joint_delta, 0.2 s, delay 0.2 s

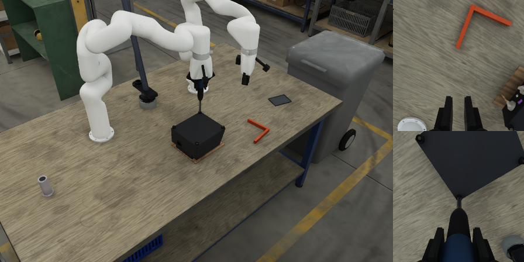R joints 27 6 27 102 -2 73 85, 359 79 283, -1 2 -100, -50 -87 -1, 34. L joints 7 -19 -3 131 -1 67 33, 440 308 259, 2 -1 -100, 49 -87 1, 14. Camera 1377 -847 1172, -57 50 -65, 66 75 1

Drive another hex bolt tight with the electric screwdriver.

R500499500511498488501466
